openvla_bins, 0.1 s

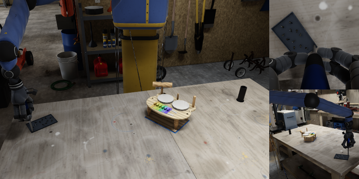R -553 142 1141, 6 86 51, 4 51 -86, 15, tips 0 -22 158, 15 15 159, -15 16 159. Base. Camera 793, 0 -87 -50

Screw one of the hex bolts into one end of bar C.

128 127 128 127 130 130 1 128 128 128 128 128 128 128 128 128 128 128 128
